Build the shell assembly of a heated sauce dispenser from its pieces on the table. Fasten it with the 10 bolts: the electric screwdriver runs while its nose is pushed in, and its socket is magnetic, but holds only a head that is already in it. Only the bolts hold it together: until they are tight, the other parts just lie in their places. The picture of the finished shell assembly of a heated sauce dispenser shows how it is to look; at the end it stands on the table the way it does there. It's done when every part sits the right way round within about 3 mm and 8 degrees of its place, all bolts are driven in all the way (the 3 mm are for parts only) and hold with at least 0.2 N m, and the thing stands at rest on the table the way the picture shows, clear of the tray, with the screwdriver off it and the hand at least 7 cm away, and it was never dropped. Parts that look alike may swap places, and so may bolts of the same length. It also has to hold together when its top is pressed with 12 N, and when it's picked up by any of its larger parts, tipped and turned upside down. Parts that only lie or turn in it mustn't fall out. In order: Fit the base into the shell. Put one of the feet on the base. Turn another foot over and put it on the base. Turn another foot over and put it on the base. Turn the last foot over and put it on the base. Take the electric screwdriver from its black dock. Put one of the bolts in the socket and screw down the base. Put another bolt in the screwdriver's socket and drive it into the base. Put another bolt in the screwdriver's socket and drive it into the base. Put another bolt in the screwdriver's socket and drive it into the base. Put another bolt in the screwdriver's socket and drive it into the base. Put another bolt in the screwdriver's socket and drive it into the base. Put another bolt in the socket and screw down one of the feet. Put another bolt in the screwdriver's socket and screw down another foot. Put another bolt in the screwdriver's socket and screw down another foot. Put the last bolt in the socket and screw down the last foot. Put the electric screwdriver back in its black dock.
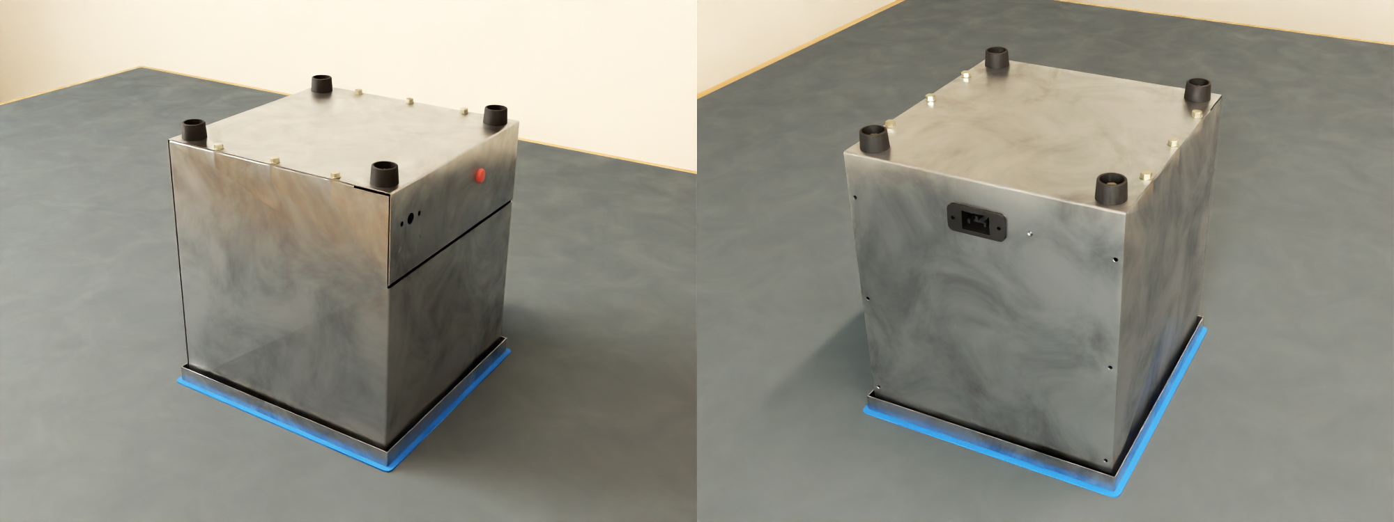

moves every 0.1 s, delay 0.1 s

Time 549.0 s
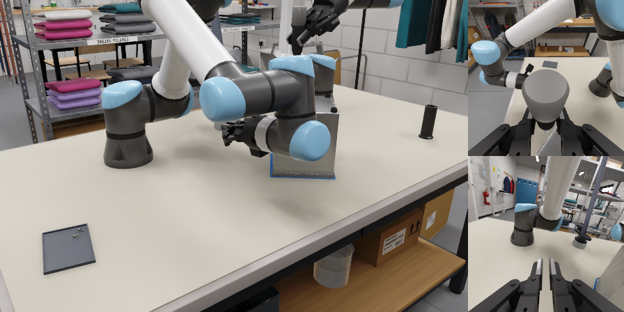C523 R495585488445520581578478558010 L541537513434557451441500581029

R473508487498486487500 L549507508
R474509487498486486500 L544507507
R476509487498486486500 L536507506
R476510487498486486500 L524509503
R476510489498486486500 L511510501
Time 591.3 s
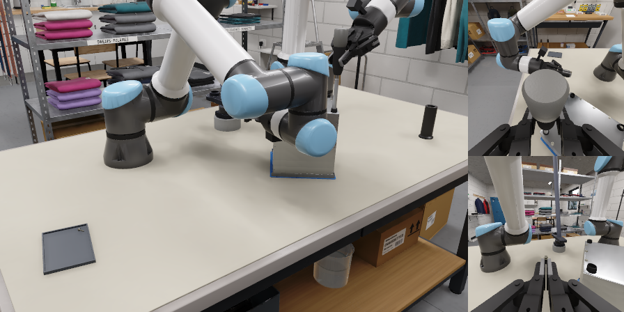C523 R514577506463506593593500537002 L566549516434557451441501581029

hold
hold
hold
hold
hold
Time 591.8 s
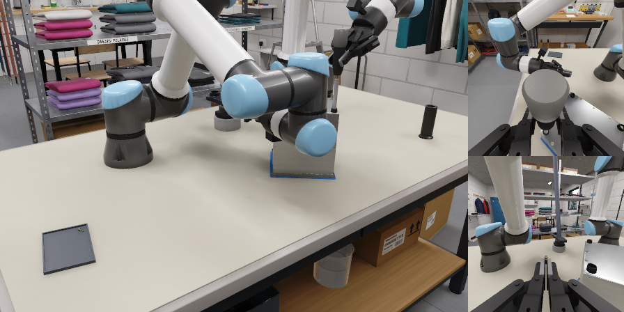C523 R514577506463506593593500537002 L566549516434557451441501581029

hold
hold
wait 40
L500503500
L499494500
L496483499
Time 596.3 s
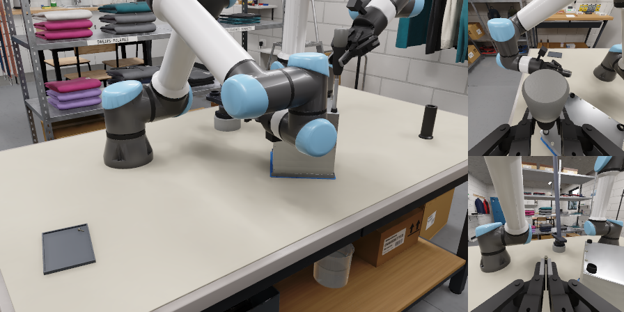C523 R514577506463506593593500537002 L566549516434557451441500581029

L480478496
L463478494
L453483492
L450486492
L449491493
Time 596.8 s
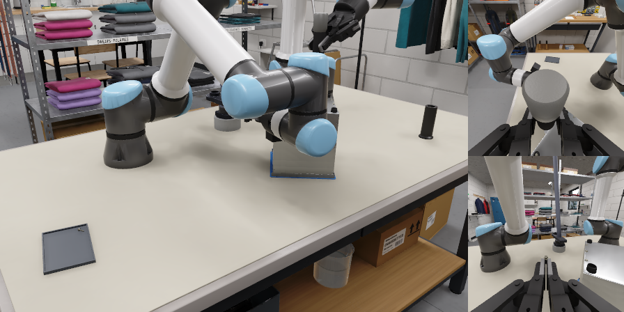C523 R514577506463506593593500537002 L549539513434558452441500581029

L449493494
L448495494
L450496494
L453496494
L461497494
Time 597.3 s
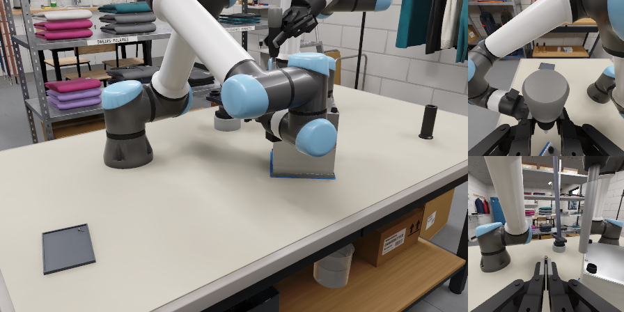C523 R514577506463506593593500537002 L521537510434558452441500581029

L475502496
L486507498
L495507499
L499505499
L501503499
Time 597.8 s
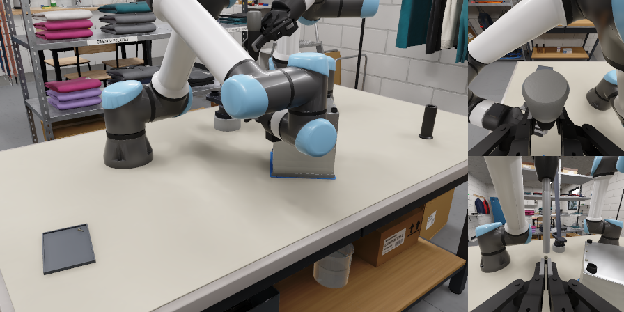C523 R514577506463506593593500537002 L512539508434557452441500581029

L501502499
hold
L500501500
L500501500
hold
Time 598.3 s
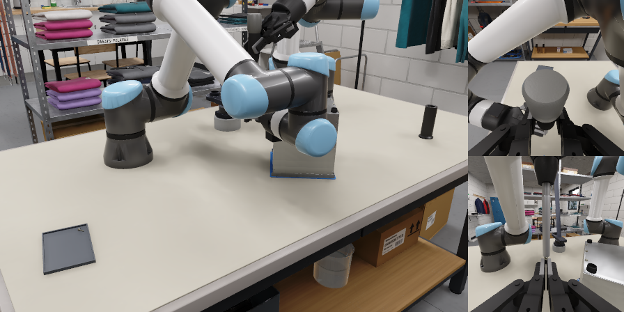C523 R514577506463506593593500537002 L512540508434557452441500581029

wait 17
L500501500
L500503499
L500505499
L500506499
L500505499
hold
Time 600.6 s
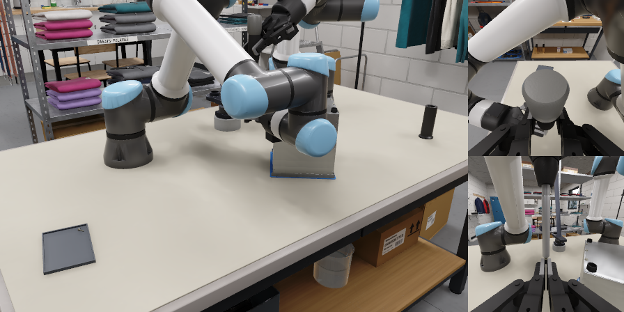C523 R514578506463506593593500537002 L512541508434557451441500581029

hold
L500503500
L500502500
L500500500
L500499500
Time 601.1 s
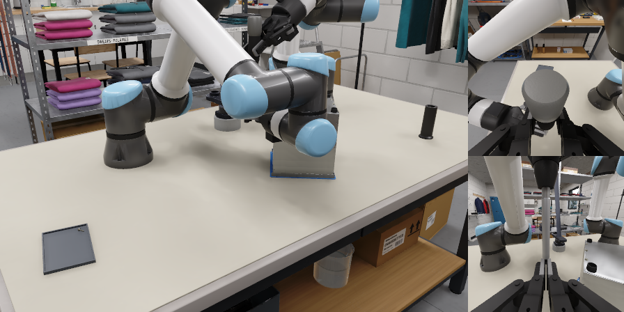C523 R514578506464506593593500536002 L512541508434557452441500581029

hold
hold
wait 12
R500499500501500500514
R500499500501500500504
L500500500
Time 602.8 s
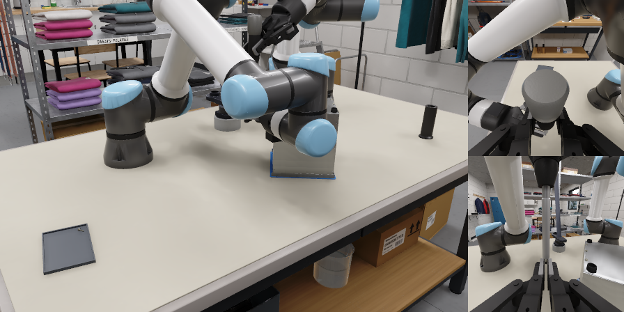C523 R514577506463505593593500537019 L512541508434557452441500581029

hold
R500500500500500500497 L500497500
hold
R500501499 L501497500
R498504491499500499495 L504491502
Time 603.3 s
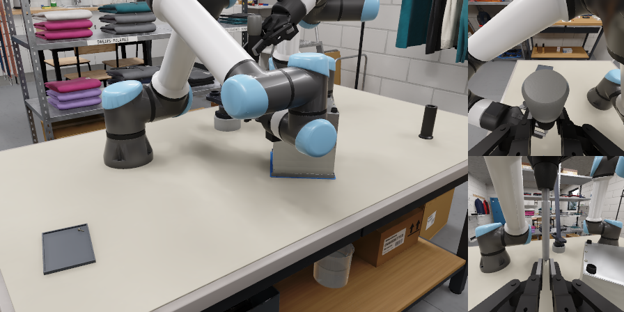C523 R514577506464505593593500536009 L512541508434557452441500581029

R495507481498499498500 L508484505
R483513473495497496510 L521485515
R469517471493495493500 L532492524
R460518473490493489500 L538497529
R458518476488492488500 L538500530
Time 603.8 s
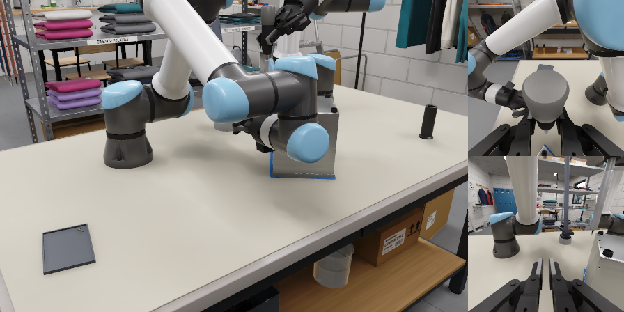C523 R504583494460516590591496541010 L522536515434557451441500581029

R461514478488492488500 L536502530
R464513478488491487500 L536503529
R466512481487491487500 L536504529
R467511483487491487500 L536503529
R468511483487491488500 L536503529
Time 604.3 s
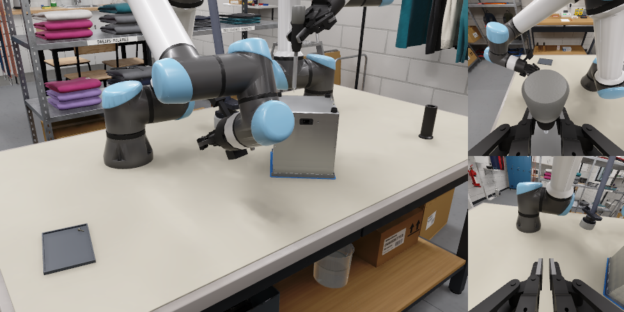C523 R484591483455543578582486555010 L543537531434557451441500581029

R469512482487491488500 L537503530
R470512482487491487500 L537503530
R470511482487492487500 L537503529
R471511483487492488500 L532504526
R471513483487491488500 L526506522
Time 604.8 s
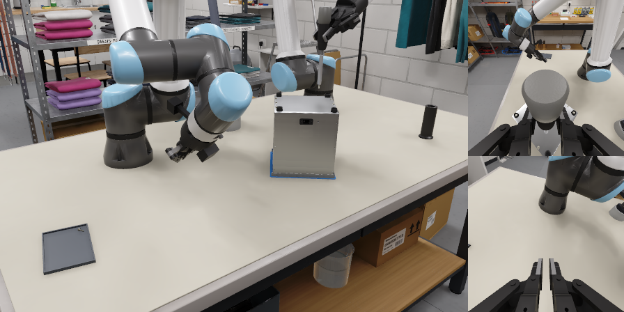C523 R467598474459569560570481569010 L563539547434556451441501580029

R470513483487491487500 L517509514
R469513483487491487500 L510511507
R470512483487492488500 L504508502
R469513482487492488500
R468514482487491487500
